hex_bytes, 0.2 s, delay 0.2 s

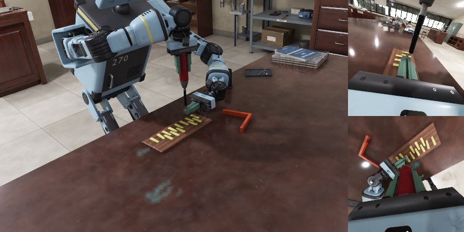R -1 465 1225, -1 100 0, -92 -1 -39, 34. L 1 653 1224, -72 7 -69, -69 0 73, 2. Base. Camera 731, -4 48 88, 100 8 0

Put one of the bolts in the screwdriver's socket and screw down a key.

80D80780B800800800FF6800800800800800800F48800800800
